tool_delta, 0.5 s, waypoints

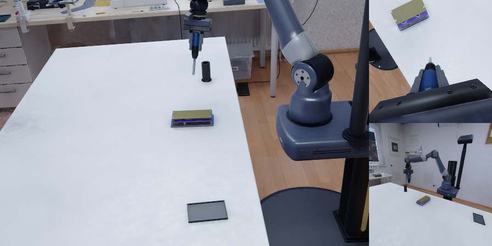R -6 692 1785, -14 97 -18, -97 -11 20, 28. Base. Camera 900, -4 51 86, 100 8 0

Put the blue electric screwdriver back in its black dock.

R398488466510480510472 B500500500
